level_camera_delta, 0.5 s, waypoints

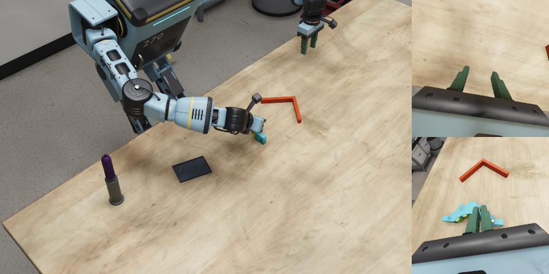R 132 1179 1263, 39 65 65, 85 1 -53, 6. L 364 1149 1648, 0 100 0, -70 0 -71, 50. Base. Camera 1251, -3 70 71, 100 4 0

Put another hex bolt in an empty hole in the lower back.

R504503505496500503494 L500500500
